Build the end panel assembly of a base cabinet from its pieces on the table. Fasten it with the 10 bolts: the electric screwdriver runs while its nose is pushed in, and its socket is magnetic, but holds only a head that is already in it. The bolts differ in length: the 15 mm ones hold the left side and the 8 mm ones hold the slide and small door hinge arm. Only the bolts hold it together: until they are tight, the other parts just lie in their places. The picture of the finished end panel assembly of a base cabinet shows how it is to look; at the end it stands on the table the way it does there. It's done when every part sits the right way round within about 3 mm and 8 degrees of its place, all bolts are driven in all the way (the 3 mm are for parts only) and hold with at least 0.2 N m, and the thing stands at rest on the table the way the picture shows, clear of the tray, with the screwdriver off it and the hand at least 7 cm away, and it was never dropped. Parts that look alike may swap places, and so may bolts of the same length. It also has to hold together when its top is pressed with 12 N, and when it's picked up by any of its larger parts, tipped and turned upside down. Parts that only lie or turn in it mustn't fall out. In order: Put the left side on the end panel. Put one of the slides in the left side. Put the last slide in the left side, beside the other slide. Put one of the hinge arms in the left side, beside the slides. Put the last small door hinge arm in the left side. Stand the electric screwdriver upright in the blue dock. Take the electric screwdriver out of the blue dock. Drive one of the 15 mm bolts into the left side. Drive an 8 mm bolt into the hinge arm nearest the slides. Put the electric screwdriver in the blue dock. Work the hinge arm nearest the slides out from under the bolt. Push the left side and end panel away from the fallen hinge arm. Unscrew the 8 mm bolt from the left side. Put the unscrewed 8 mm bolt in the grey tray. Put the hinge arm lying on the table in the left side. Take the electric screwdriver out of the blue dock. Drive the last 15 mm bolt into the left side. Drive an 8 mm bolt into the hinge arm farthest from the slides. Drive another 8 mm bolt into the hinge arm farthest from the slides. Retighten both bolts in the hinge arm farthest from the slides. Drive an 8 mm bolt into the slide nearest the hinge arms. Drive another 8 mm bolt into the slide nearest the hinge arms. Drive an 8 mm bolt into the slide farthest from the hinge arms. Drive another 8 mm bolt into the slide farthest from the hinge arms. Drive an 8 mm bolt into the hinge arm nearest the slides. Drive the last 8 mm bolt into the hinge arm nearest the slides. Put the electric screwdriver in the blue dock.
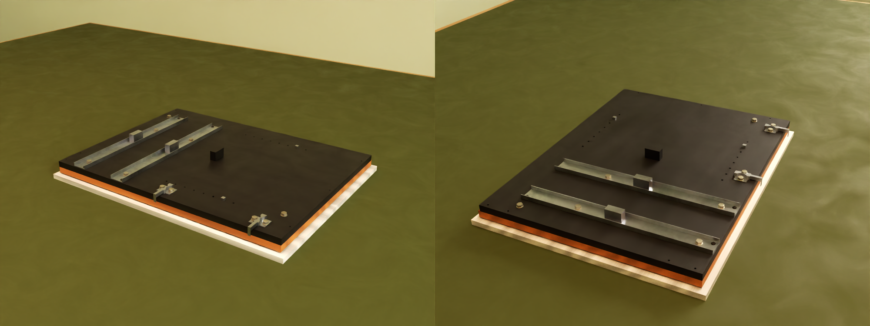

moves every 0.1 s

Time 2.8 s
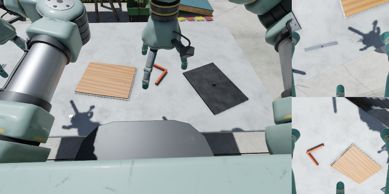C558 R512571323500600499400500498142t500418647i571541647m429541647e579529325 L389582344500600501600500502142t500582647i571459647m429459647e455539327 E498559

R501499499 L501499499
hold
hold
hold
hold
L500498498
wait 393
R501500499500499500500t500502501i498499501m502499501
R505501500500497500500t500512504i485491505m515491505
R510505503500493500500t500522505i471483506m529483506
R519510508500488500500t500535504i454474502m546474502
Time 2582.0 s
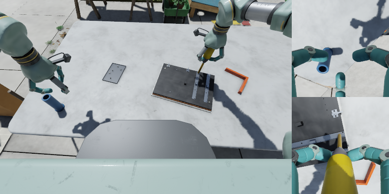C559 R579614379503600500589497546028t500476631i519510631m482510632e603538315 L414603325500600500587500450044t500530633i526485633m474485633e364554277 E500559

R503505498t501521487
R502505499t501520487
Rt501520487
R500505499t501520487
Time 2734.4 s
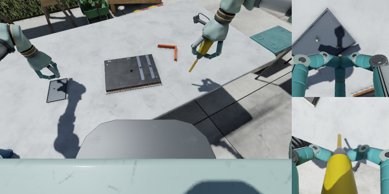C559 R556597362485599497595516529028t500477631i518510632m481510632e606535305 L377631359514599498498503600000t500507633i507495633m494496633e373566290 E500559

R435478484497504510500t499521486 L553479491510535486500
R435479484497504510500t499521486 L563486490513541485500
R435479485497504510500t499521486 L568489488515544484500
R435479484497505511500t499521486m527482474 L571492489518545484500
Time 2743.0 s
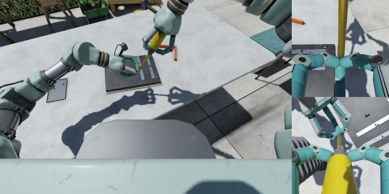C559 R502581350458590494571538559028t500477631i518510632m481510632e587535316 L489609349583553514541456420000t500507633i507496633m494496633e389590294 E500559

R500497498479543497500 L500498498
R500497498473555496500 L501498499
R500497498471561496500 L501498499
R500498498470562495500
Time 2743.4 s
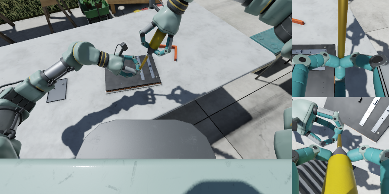C559 R502581350458590493590543503028t500477631i518510632m481510632e586536316 L489609349583553514541456420000t500507633i507496633m494496633e389590294 E500559

R500498498471561495500 L501498499
R500498498478546496500
R500498498487527498500 L501497499
R500498498498503500500
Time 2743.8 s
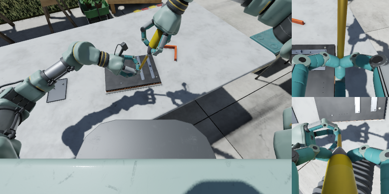C559 R502581351458590492582534454028t500477631i518510632m481510632e586536316 L489609349583553514541456420000t500507633i507496633m494496633e389590294 E500559

R501498498507485501500t499520486
R501498498513474502500t499520486 L502497499
R501498498516468502500t499520486m526482474 Li494504496
R501499498517466503500t499520486
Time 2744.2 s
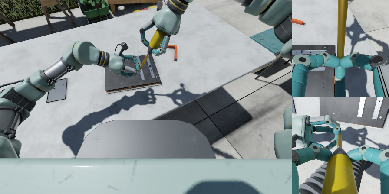C559 R502580350458590493589540479028t500477631i518510632m481510632e586536316 L489609349583553514541456420000t500507633i507495633m494496633e389590294 E500559

R501499499517465503500t499520486 L501498498
R501499499517465503500t499520487m526482475
R500499498516466502500
R500499498514470502500
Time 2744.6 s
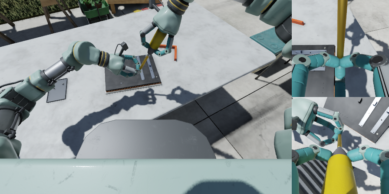C559 R503581350458590493588543519028t500477631i518510632m481510632e587536316 L489608348583553514541456420000t500507633i507495633m494496633e389590294 E500559

R500499498512476502500t499520486
R500498498508484501500t499520486
Rt499520486
hold
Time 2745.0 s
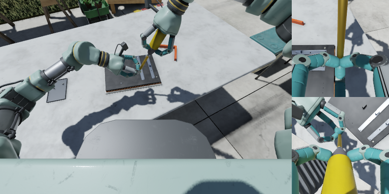C559 R503581350458591494583541538028t500477631i518510632m481510632e587535316 L489608348583553514541456420000t500507633i507495633m494496633e389590294 E500559

Rt499520486
Rt499520486
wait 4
L500499499
L499501499t500496498i495503497m505503496
L498503498t500497498i496503497m504503497
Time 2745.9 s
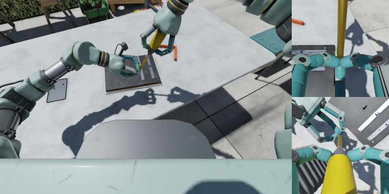C559 R502581350458591494583541538028t500477631i518510632m481510632e587535316 L489609348583553514541456420000t500507633i507496633m494496633e389590294 E500559

L497505498
R501498499 L496507498
L495510498m503502497
L495511498i497502498
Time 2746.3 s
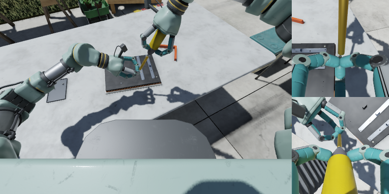C559 R502581350458591494583541538028t500477631i518510632m481510632e587535316 L488611348583553514541456420000t500507633i507496633m494496634e388591293 E500559

L495510498t500498499
Ri479488483 L497507499
hold
L500501499m503502498
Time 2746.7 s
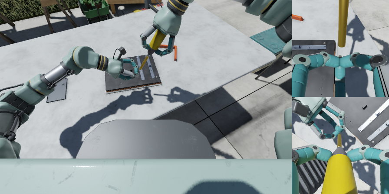C559 R503581350458591494583541538028t500477631i518510632m481510632e587535316 L487613348583553514541456420000t500507633i507496633m494496633e388592292 E500559

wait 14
Lt500496497i495503496m505504495
Li494504496m506504495
hold
hold
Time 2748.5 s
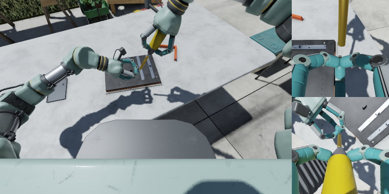C559 R503581350458591494583541538028t500477631i518510632m481510632e587535316 L487614348583553514541456420000t500507633i507496633m494496633e388592292 E500559

hold
hold
hold
hold
hold
hold
hold
hold
hold
hold
hold
hold
Rt499520487
Rt499520487
hold
hold
Rt499520486
Rt499520486
hold
Rt499520487
Rt499520487
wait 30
L501498499501500499500
R500498498500499500500t499520486 L502496499502500498500
Rt499520486 L503493499504501496500
R500498498501498500500 L504491498505502494500
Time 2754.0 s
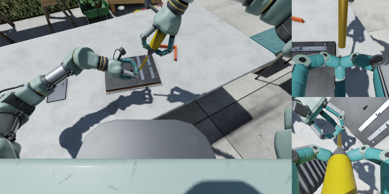C559 R502581350458590493582541539028t500477631i518510632m481510632e587535316 L487613348585551515540457419000t500507633i507496633m494496633e388593291 E500559

Rt499520487 L505489498506502492500
R501498499501498500500t499520487 L505489499506502492500
R501497499501498500500 L505490499505502493500
R501497499502497501500 L504491499504502495500
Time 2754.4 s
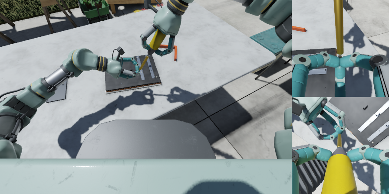C559 R503581350458591493582541541028t500477631i518510632m481510632e587535316 L489610348589544515535459416000t500507633i507496633m494496633e388595290 E500559

R500497498505490501500 L504492499
R500498498510479502500
R500498497517464502500 L502495499500500499500
R500498497523452503500
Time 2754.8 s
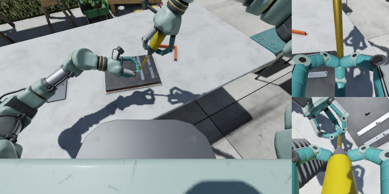C559 R502581350458590493573538557028t500477631i518510632m481510632e587535316 L489609348590542515533459415000t500507633i507496633m494496633e388596289 E500559

R500498496520459503500 L501497499
R500498497512475502500
R500499498498504500500t499520486
R500499500485531498500t499520486
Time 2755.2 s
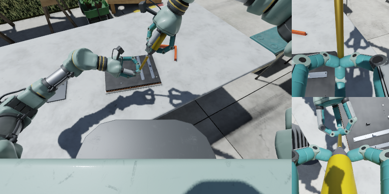C559 R502581350458590494552530580028t500477631i518510631m481510632e587535316 L490609348590541515533459415000t500507633i507495633m494496633e388596289 E500559

R501499501476550496500 L501497499
R501499501471560496500t499520487 L502497499
R502500501469564495500
R502500500469564496500t499520487m526483476
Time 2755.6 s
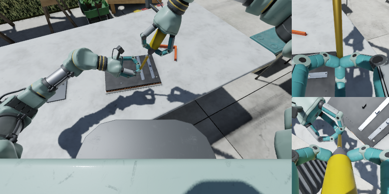C559 R503581350458590493587542526028t500477631i518510632m481510632e587535316 L490608348590541515533459415000t500507633i507495633m494496633e389596290 E500559

R502500500474553496500t499520486
R502499500482537498500
R501499499494514499500m526482475
R500498499504492501500t499520487
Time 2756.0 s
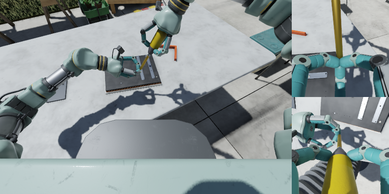C559 R503581351457590492590541485028t500477631i518510632m481510632e587536316 L490608348590541515533459415000t500507633i506495633m494496633e389596290 E500559

R499498498512477501500t499520487m526482476
R499498498516469502500t499520487 L500497499
R499498497517466502500t499520487 Li496505496
R499498497518465503500 L500498499i495504496
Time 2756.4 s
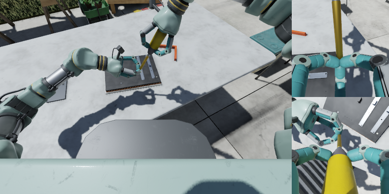C559 R503581351458590493589543514028t500477631i518510632m481510632e587536316 L490608348590541515533459415000t500507633i506495633m494496633e389596290 E500559

R499498497518464502500m526482475
R499498497517465502500
R499498497515468502500
R499498497512474502500
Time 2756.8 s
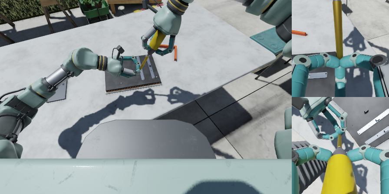C559 R502581350458590494574538555028t500477631i518510631m481510632e587535316 L490608348590541515533459415000t500507633i506495633m494496633e389596290 E500559

R500498498508482501500t499520487m526482476
R500498498505490501500t499520487 Lt500495497
Rt499520487
Lt500496497
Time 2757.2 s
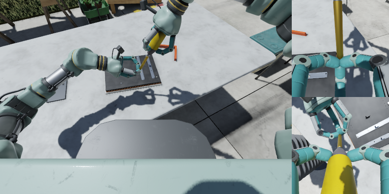C559 R502581350458590494567535566028t500477631i518510631m481510632e587535316 L490608348590541515533459415000t500507633i506495633m494496633e389596290 E500559

Rt499520487
Rt499520487
Rt499520487
Rt499520487 L501499499
Rt499520487
Rt499520487
Rt499520487 L500500499t500496498i496504497
Rt499520486 L499502499t500497498i497503497m505503496
Rt499520486 L498504498m504503497
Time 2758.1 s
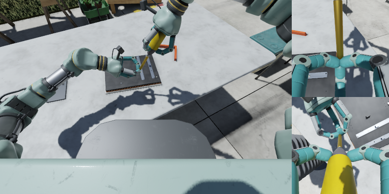C559 R502581350458590494567535566028t500477631i518510632m481510632e587535316 L490608349590541515533459415000t500507633i506495633m494496633e389596290 E500559

Rt499520486 L497507498i497503498
Rt499520486 L495510497i498503498
Rt499520486 L495511498t500498499i498502499m503502498
Rt499520486 L495510498
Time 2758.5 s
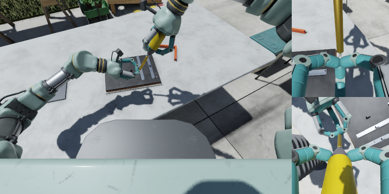C559 R502581350458590494566536566028t500477631i518510632m481510632e587535316 L488611348590541515533459415000t500507633i506495633m494496633e388597288 E500559

Rt499520486 L496507499
Rt499520486 Li498502498
Rt499520486
Rt499520486
Rt499520486
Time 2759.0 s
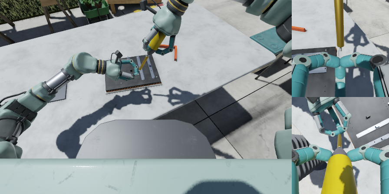C559 R502581350457590494566536566028t500477631i518510632m481510632e587535316 L487613348590541515533459415000t500507633i506495633m493496634e388598287 E500559

Rt499520486
Rt499520486
Rt499520486
Rt499520486
Rt499520486
Rt499520486
Rt499520486
Rt499520486
Rt499520486
Rt499520486
Rt499520486
Rt499520486
Rt499520486
Rt499520486
Rt499520486
Rt499520486
Rt499520486
Rt499520486
Rt499520486
Rt499520486
Rt499520486
Rt499520486
Rt499520486
Rt499520486
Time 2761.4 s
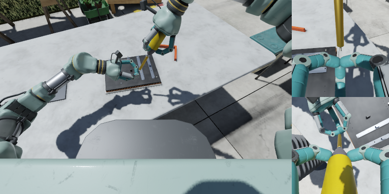C559 R502581350458590494566536566028t500477631i518510632m481510632e587535316 L487613348590541515533459415000t500507633i506495633m493496634e388598287 E500559

Rt499520486
Rt499520486
Rt499520486
Rt499520486
Rt499520486
Rt499520486
Rt499520486
Rt499520486
Rt499520486
Rt499520486
Rt499520486
Rt499520486
Rt499520486
Rt499520486
Rt499520486
Rt499520486
Rt499520486
Rt499520486
Rt499520486
Rt499520486
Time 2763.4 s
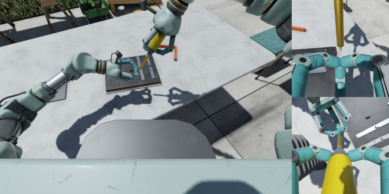C559 R502581350458590494566536566028t500477631i518510632m481510632e587535316 L487613348590541515533459415000t500507633i506495633m493496634e388598287 E500559

Rt499520486
Rt499520486
Rt499520486
Rt499520486
Rt499520486
Rt499520486
Rt499520486
Rt499520486
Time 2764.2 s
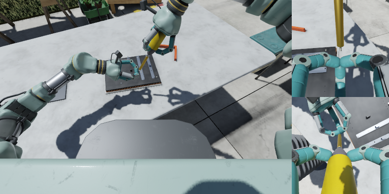C559 R502581350458590494566536566028t500477631i518510632m481510632e587535316 L487613348590541515533459415000t500507633i506495633m493496634e388598287 E500559

Rt499520486
Rt499520486
Rt499520486
Rt499520486
Rt499520486i479489483
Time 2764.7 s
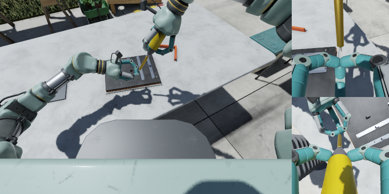C559 R502581350458590494566536566028t500477631i518510632m481510632e587535316 L487613348590541515533459415000t500507633i506495633m493496634e388598287 E500559

Rt499520486
Rt499520486
Rt499520487
Rt499520487
hold
Rt499520486
Rt499520486
Rt499520486
Rt499520486
Rt499520486
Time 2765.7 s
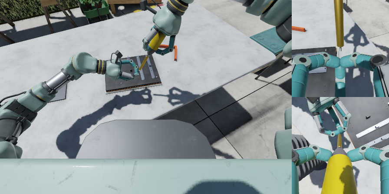C559 R502581350458590494566536566028t500477631i518510632m481510632e587535316 L487613348590541515533459415000t500507633i506495633m493496634e388598287 E500559

Rt499520486
Rt499520486
Rt499520486
Rt499520486
Rt499520486
Rt499520486
Rt499520486
Rt499520486
Rt499520486
Rt499520486
Rt499520486
Rt499520486
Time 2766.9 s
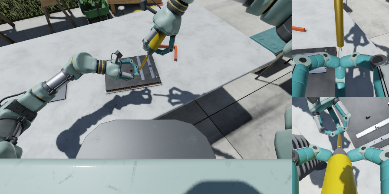C559 R502581350458590494566536566028t500477631i518510632m481510632e587535316 L487613348590541515533459415000t500507633i506495633m493496634e388598287 E500559

Rt499520486
Rt499520486
Rt499520486
Rt499520486
Rt499520486
Rt499520486
Rt499520486
Rt499520486
Rt499520486
Rt499520486
Rt499520486
Rt499520486
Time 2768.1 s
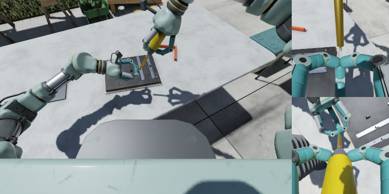C559 R502581350458590494566536566028t500477631i518510632m481510632e587535316 L487613348590541515533459415000t500507633i506495633m493496634e388598287 E500559

Rt499520486 Lt500496497i496503496m506503495
Rt499520486 L498498498t500489493i487508489m514508488
Rt499520486 L494497497t500487490i484510485m517510484
Rt499520486 L486495496t500482485i478514477m523514476
R501498500500499499500t499520486 L479494495499499500500t500481483i477514474m525515472
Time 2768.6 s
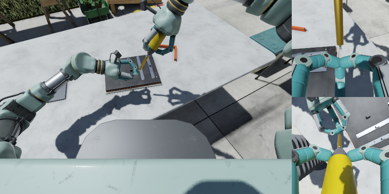C559 R502581350457590494566536566028t500477631i518510632m481510632e587535316 L486613348590541515533459415000t500505632i505497632m494496632e387597286 E500559

R501501505501498497500t499520486 L470494495495497501500t500486488i482511481m520512480
R501506511502497494500t499520486 L464495496490495501500t500497496i493504494m508505493
R501513521503495490500t499520486 L459496498482490502500t500506500i504498500m497498500
R501520530504493486500t499520486 L456499500475486503500t500505501i504498501
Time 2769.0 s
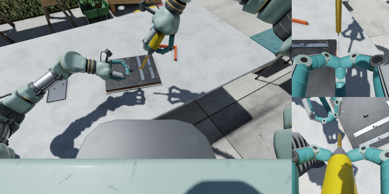C559 R502583353462592494566532568028t500477631i518510632m481510632e584534317 L476612347589543516537453420000t500507632i506497632m494497632e380594283 E500559

R501526540506491482500t499520486 L455501502467481504500t500506501i506496501m495496500
R501531546507489479500t499520486 L455503503462477505500
R501533549507488478500t499520486 L455505504458473505500t500505500i504497500m495498500
R501533547506489478500t499520486 L455505504457471505500i503498500m496498500
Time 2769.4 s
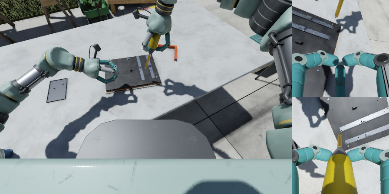C559 R503592366481598496563515576028t500477631i518510632m481510632e568532321 L462613348583553517554431452010t500513633i511494632m489493632e374587280 E500559

R501532540505490481500t499520486 L455505504458468505500t500503500i503498500
R501530532504492485500t499520486 L455504504458467505500t500503500i503498500m497498500
R502525521503494490500t499520486 L455505505459465506500t500503500i503498500
R502521513502496493500t499520486 L455505506460464506500t500504500i503498500m497498500
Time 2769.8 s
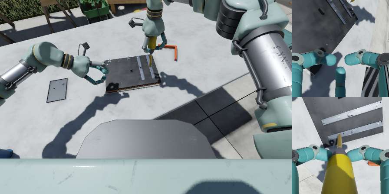C559 R504602378499600499557502582028t500477631i518510632m481510632e550536323 L448616350574565517565424506018t500517633i515491632m485491632e370581278 E500559

R502515506t499520486 L455506506462463506500
R502510502t499520486 L456505506464461505500t500503500i503498500m497498500
Rt499520486 L455505505465460505500t500502500
R501502498501500500500t499520486 L455505504466459506500t500503500i503498500m497498500
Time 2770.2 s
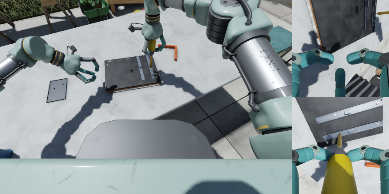C559 R504607380502600500555499583028t500477631i518510632m481510632e546539324 L434618352564575516556440558025t500521633i518489632m482490632e368576278 E500559

R501499498t499520486 L455505504467457506500
Rt499520486 L455505505469456506500t500503500i503499500m497498500
Rt499520486 L455506506471455506500
Rt499520486 L454506506473454506500t500504500i503499500m497498500
